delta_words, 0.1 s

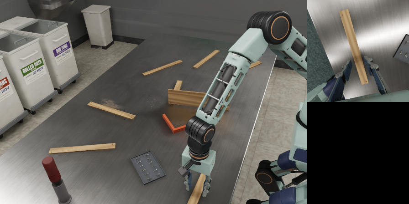R 105 815 578, 0 100 1, -88 0 47, 47. Base. Camera 859, -4 59 80, 100 6 0

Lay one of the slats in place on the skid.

R left 1 down 8 tipaway 0
